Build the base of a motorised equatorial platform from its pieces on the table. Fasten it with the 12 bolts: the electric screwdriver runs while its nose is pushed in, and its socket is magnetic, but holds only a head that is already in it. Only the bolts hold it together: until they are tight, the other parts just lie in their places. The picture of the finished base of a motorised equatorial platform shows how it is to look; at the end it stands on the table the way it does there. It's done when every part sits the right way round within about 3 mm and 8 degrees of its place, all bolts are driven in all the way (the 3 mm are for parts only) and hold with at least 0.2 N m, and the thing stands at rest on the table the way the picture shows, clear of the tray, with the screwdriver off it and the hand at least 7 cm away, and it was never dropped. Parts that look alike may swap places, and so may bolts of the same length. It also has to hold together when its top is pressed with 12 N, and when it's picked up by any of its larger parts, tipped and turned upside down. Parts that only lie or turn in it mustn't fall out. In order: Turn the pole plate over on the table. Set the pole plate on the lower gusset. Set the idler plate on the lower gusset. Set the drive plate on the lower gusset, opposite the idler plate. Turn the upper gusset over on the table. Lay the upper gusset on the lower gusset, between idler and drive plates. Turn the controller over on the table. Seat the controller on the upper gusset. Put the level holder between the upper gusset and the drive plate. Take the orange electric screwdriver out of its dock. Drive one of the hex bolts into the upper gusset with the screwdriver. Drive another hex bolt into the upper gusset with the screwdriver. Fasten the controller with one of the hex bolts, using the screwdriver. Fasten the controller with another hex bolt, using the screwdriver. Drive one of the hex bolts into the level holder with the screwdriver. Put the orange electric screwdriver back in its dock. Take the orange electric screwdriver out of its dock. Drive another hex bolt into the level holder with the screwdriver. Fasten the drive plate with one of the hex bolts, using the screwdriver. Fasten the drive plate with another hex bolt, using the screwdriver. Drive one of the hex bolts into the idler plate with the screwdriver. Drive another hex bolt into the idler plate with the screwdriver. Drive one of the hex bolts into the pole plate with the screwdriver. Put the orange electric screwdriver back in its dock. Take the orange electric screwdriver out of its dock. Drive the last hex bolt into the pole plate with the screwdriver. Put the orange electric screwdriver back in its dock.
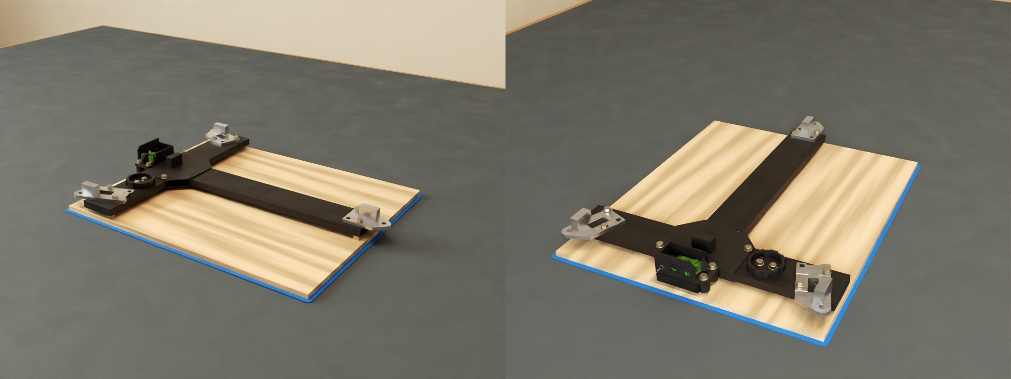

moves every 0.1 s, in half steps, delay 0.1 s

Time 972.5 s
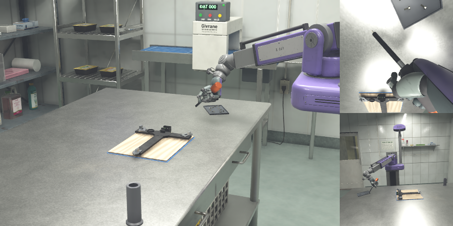C516 R533633768418516445530594483000t536565601i519532573m506529574r492525570l479527570e582591778

R436476422483510488500t498502500i501498498
R434476421483510488500l503501481
R434478421483508488500
R433478424483508488500
R432478426485510487500m500499499
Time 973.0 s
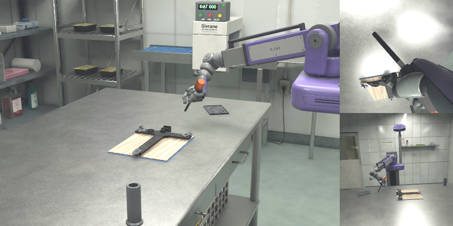C516 R515627747416518450538586466000t536565603i519531574m506529574r492525570l479527570e566586762

R432476426485510487500
R433476425483510488500t498503498i501499497l503500482
R434476427483510488500
R435478429483508488500
R433480428483508488500
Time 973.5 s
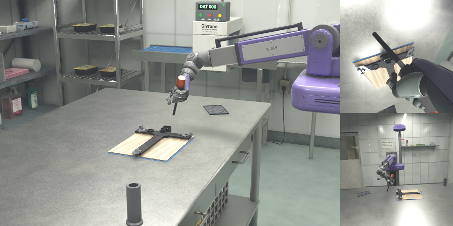C516 R496622727413521455544575451000t536565602i519531574m506528574r492525570l479527570e550583747

R433480428483510488500i500500497
R433482430483510488500m500500499l504500482
R436486431483510488500
R440494433483510488500m500501499
R447508445486508489500
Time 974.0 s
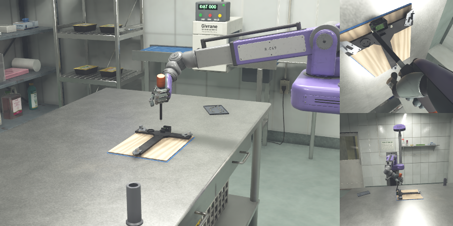C516 R478618708412525459547561436000t536565602i519532573m506528574r492525570l480527570e533581733

R456522459489506492500
R474528479
R494526496
R503514501498500501500
hold
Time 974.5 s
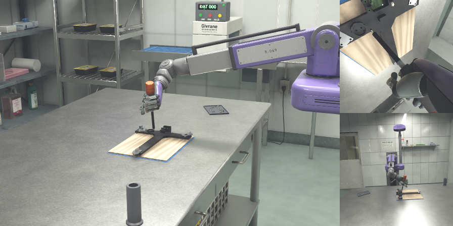C516 R470625700412526461547555430000t536565602i519532573m506529574r492525570l480527570e524587727

Rt498503498
Ri501499498l503501483
hold
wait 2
R503496501m500499500
hold
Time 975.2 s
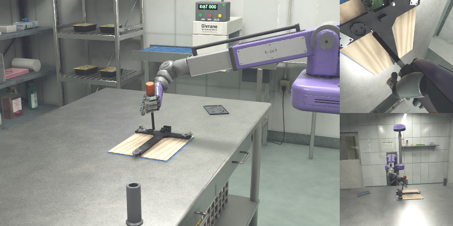C516 R470625700412525461547554430000t536565601i519532574m506529574r492525570l480527570e524588727

hold
Rt498502499
hold
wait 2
Ri501499497
Rm500501499
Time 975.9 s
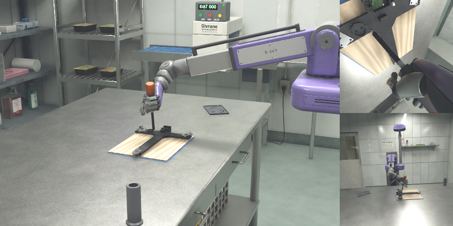C516 R470625700412525461547554430000t536565602i519531574m506528574r492525570l480527570e524588727

hold
hold
hold
hold
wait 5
Rm500499499
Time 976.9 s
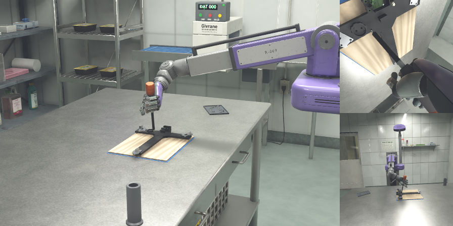C516 R470625700412525461547554430000t536565602i519531574m506529574r492525570l480527570e524588727

Rt499502499
hold
hold
hold
Rm500500499
hold
hold
hold
Rm500501499
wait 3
Rt498502499i500499497
hold
Rm500500499
R503500501502500499500
R504506498
R504506498
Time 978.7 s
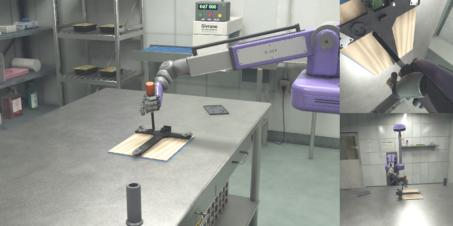C516 R470625700412526461547554430000t536565601i519531573m506529574r492525570l480527570e524588727

R504502500m500499499
R504500500
R502500499
R501502497l503501484
R502500499498500501500
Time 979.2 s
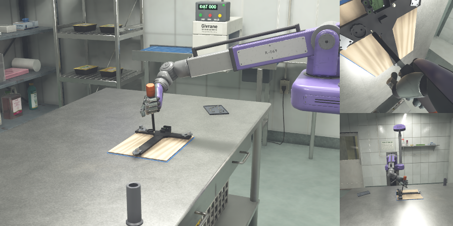C516 R470626700412526461547555431000t536565602i519531573m505528574r492525570l479527570e524589726

R503494507491500504500
R506488517484500503500m500500499
R508488525478500504500i501499498
R509488529476500505500
R508490527478500504500l503500483
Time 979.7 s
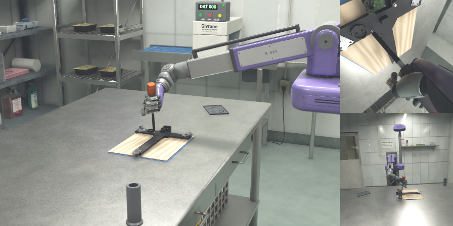C516 R471625703411520459545548425000t536565602i519531573m505528574r492525570l479527570e525592731

R507492523480500505500
R504494514488500503500m500501499
hold
R503496501
hold
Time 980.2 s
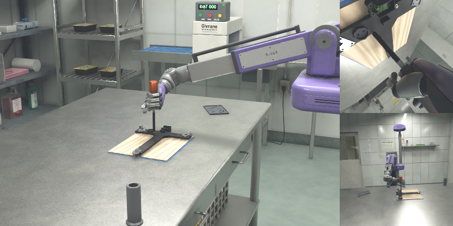C516 R472624707410511457544539419000t536565602i519531574m505529574r492525570l479527570e526597738

hold
Rm500500499
Rt498503499i501500497
hold
hold
hold
hold
Rm500499499
Ri501499497
hold
hold
hold
hold
Rl504500482
hold
hold
hold
Ri501498497
Rm500501500
hold
hold
Rm500500499
Ri500499497l503500483
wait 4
Rt498502498
Ri501499497
hold
hold
hold
R502498499
R499500498t498502500m500499499l503500482
R497500499
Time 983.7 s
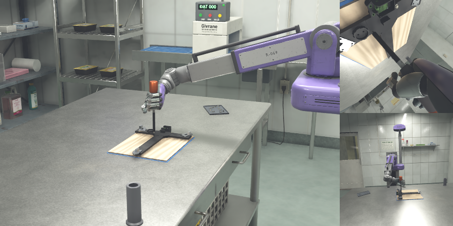C516 R472624707410511457544539419000t536565601i519531574m505529574r492525570l479527570e526597738

R499500498
R502500495
R505500496
R506500499m500500499
R505500502i501500497
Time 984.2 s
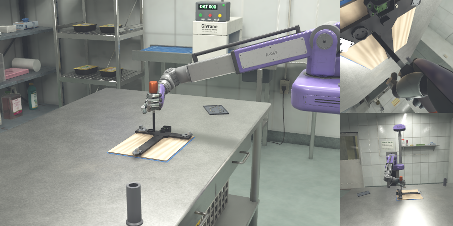C516 R472624706411512457544539419000t536565602i519531573m505528574r492525570l479527570e526597738

R504500505t499503498
R503500505
R501500506m500501499l504500482
R498500505
R496500502
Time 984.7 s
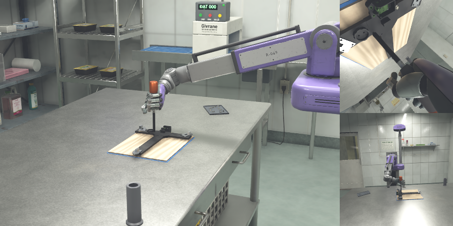C516 R472624707411511457544539419000t536565601i519532573m505529574r492525570l479527570e526597738

R497500499500500500500
R500502496
hold
R502504499i501499498
hold
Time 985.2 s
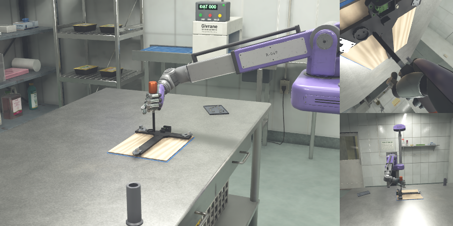C516 R471625707411512457544539419000t536565601i519532573m505529574r492525570l479527570e525597738

R502504499
R503504501
R501506502
hold
Rm500499499l502502480
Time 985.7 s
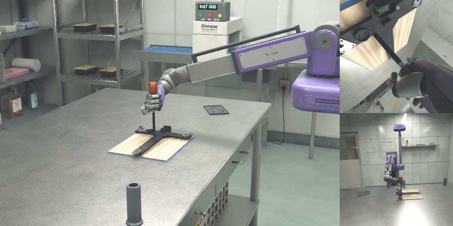C516 R471625707411512457544539419000t536565601i519532574m505529574r492525570l479527570e525597738

R503504501i500499497
Rt498503499
Rr501503483
hold
Rm501500500
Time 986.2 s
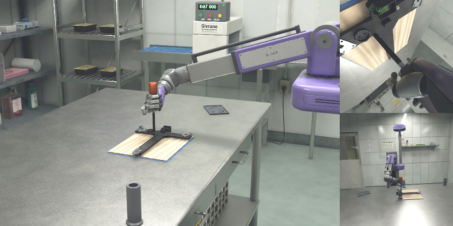C516 R472626707411513457544539419000t536565602i519532573m505528574r492525570l479527569e525597738

hold
Rl503502480
Rm500501499r500503483
R501504502
hold
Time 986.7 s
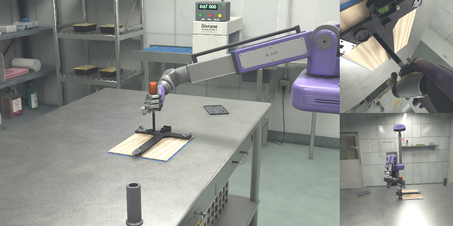C516 R472626707411512457544539419000t536565602i519532573m506529574r492525570l479527569e525597738

R503506501
hold
hold
R502504499i501499498m499500500
hold
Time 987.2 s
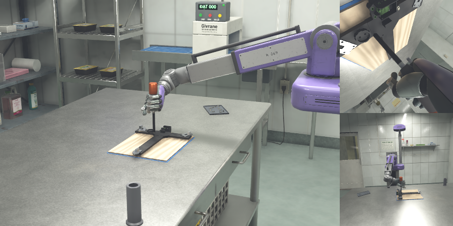C516 R472626707411513457544539419000t536565602i519532573m506529574r492525570l479527569e525598738

hold
R503504501
Rm500500499l503502479
hold
hold
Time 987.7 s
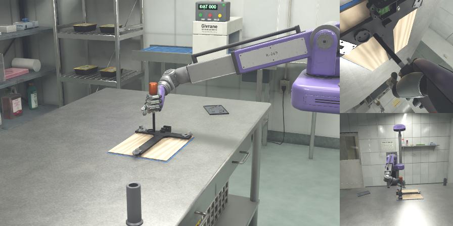C516 R472626707411513457545539420000t536565602i519531574m505529574r492525570l479527569e526598738

hold
R503504501
R503506501m501500499
Ri501499497
hold
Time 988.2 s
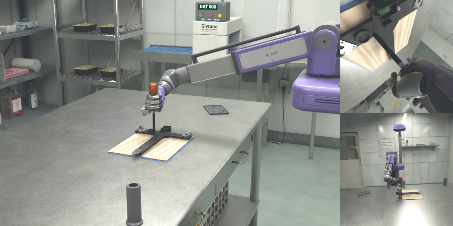C516 R472626707411512457545539420000t536565602i519531574m506529574r492525570l479527569e526598738

hold
hold
R504504503
Rt498503498
R503504501
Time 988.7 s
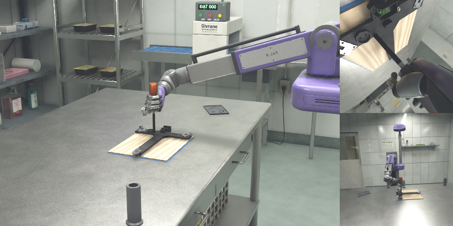C516 R472626707411512457544539420000t536565602i519531574m506529574r492525570l479527569e526598738

Rl503501478
hold
Rm499500499
R503504501
Rt498502499
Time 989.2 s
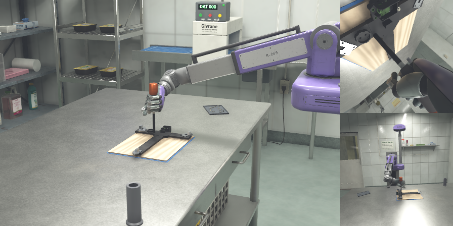C516 R472626707411512457544539420000t536565602i519531574m505529574r492525570l479527569e526598738

hold
Rl504502478
hold
hold
Rm501499499
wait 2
Rm500500499
hold
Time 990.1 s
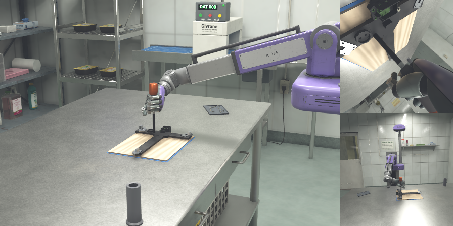C516 R472626707411512457545539420000t536565602i519531574m506528574r492525570l479527569e526598738

hold
hold
Rl503501478
Rm500501499
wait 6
Rt498503498
hold
hold
hold
Rm500500499
Rl504502477
hold
hold
hold
Rt498502499
Rm500499500r501503484
Rl503501477
hold
Rr500503484
hold
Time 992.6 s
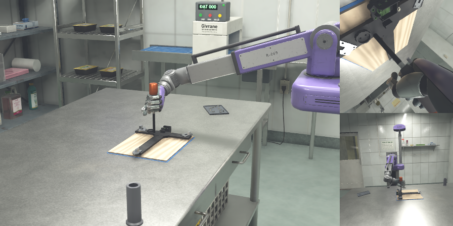C516 R472626707411512457544539420000t536565601i519531574m506528574r492525570l479527569e526598738

hold
Rt499503499m499500499
hold
Ri500499496m500501499
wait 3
Rm500500499
Ri501499497
hold
R503502501l504502477
R504494503
R505488506
R509488514501498502500
R517486521504496503500
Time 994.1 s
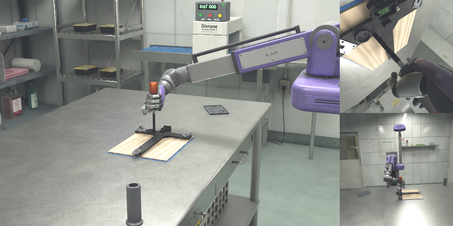C516 R472625708411512456544539419000t536566602i519531573m505529574r492525570l479527569e526597738

R529484533511494504500t498501500
R539488546519490507500
R544494555524484509500m501500499
R549498561527482509500t497501499
R555502565527482509500
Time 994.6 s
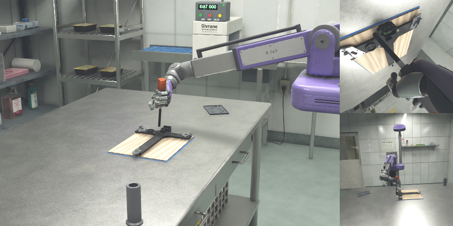C516 R481623718414512450548553430000t536565602i519531573m506529574r492525570l479527569e531593746

R558506566527482509500t497502499
R559510567527482509500t497502499m500500499l503501477
R561512568528482511500
R568514568529480510500t497502499
R574514567528480509500
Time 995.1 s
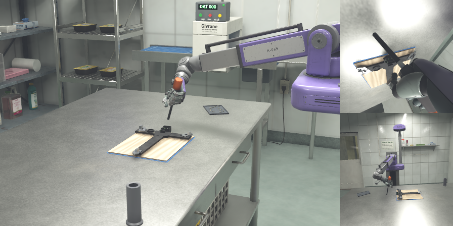C516 R497627736422515440551572453000t535565602i519531573m506529574r492525570l479527569e541590760

R578516567528482509500m499500499
R581518568528482511500
R580518566527482509500t497503499
R581520563527482509500
R586520559527484509500
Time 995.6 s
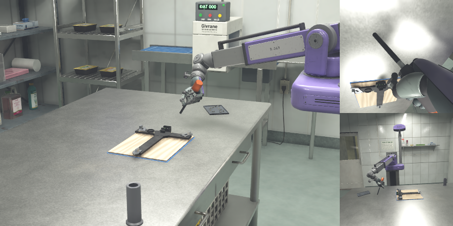C516 R518632754431523432547586481000t535565602i519531573m505529574r492525570l479527569e556589771

R588522555526484508500
R588524555526484508500
R587526556526484508500t497503499
R586526554526484508500m501499499
R587524554526484508500
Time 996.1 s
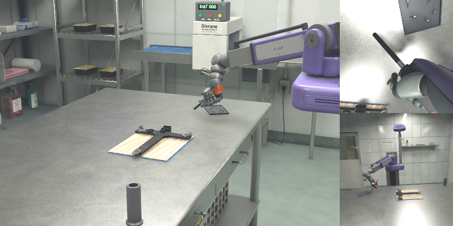C516 R541639769438532428539592507000t534565602i519531573m505529574r492525570l479527569e575590779

R589524553524484509500r499503484
R587526554524484509500m500500499
R579528549523486507500
R565528544518488505500t497503498r500503484
R543524530510494502500
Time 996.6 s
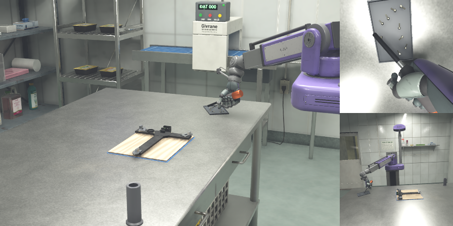C516 R563647783445541428528591530000t534565602i519531573m506528574r491525570l479527569e595593786

R524520517t497504498
R510510506504500498500
hold
Rt498503498m500501499
Ri502500497
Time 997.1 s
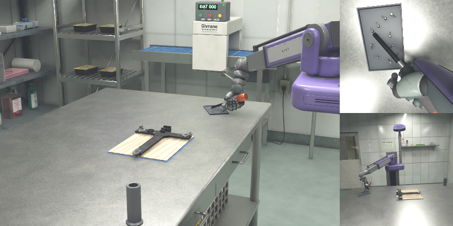C516 R568651786446543428527590533000t534565602i519531573m506528574r492525570l479527569e600596789

hold
Rt498503498
hold
Ri501499497
hold
Rt498503498
hold
Rm500500499
hold
Rt499502499
Rr501503484
Ri501498497m499499499
Rt498502500
Rr500503484
Rm500500499
hold
hold
hold
Rm501500499
hold
Ri501499497l504502478
Rt498503498
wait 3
Rm500501499r499503484
Rl503501478
Ri500500497
hold
hold
Rt499502498m499500499r500503484
hold
Rt499502499
hold
hold
Ri501499498m500499499
hold
Rm501499499
hold
hold
Rm500500499
hold
hold
Rt499502500
Rm500501499
hold
Rt498503499
hold
Rt498503498
hold
hold
Rt498503498r501503484
hold
hold
Rr500503484
Rm500499500
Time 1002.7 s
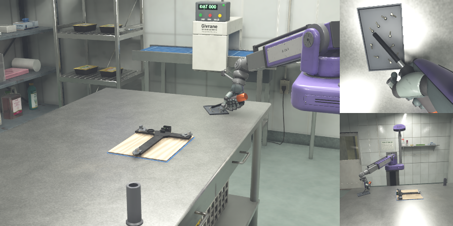C516 R568651786446543428527590533000t536565601i519532574m506528574r492525570l479527569e600596789

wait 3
Ri501498497m500500499
hold
hold
Ri501499497
Rr499503484
hold
Rm500501499
hold
hold
Rr500503484
hold
R499498503
R498500505501500497500m499500499
R498502505t498502498
R497504504i500500497
R494504505
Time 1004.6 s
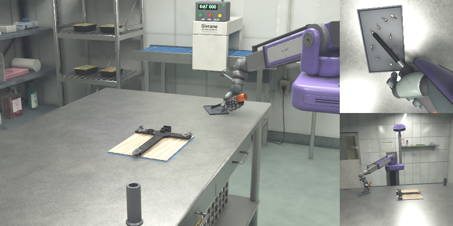C516 R567651787446543428528590533000t536565601i519531574m505529574r492525570l479527569e599597790

R490500511
R487498515m501500499
R483498515t498502500
R482498513
R481496511502504499500m500499499
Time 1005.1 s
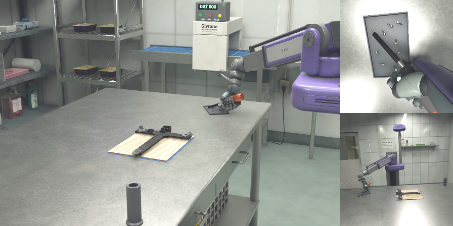C516 R563652791446543428528590534000t536565601i519532573m506529574r492525570l479527569e596597793

R480496505500510500500i501499498
R480496496499518498500
R480498494501522497500
R477498493502522499500
R475498494500522500500
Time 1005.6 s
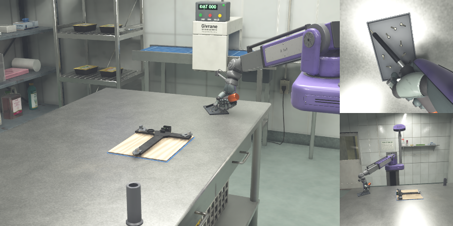C516 R557652791437544436532590530000t536565602i519531574m505528574r492525570l479527569e593597791

R476496496500522500500m500500499
R479498501502520499500
R482498504502516499500
R488496508500512500500t499503499
R494496512i501499497
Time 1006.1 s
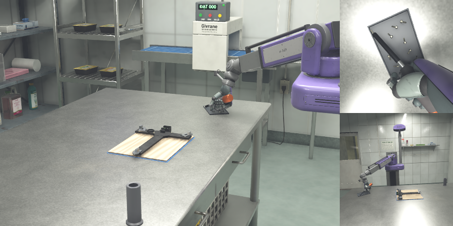C516 R551652792427544448537590524000t536565602i519531574m505528574r492525570l479527569e591597787

R498498510m500501499r501503484
hold
R503498501
R504496498t498503498r500503484
R505494496
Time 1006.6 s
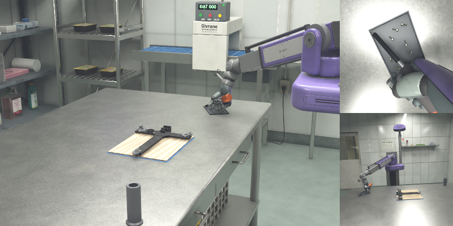C516 R551652793426543449537590523000t536565602i519531574m505529574r492525570l479527569e590597788

R506492493
Rm500500499
hold
R502496499
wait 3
Rm500499499
hold
hold
Rr499503484
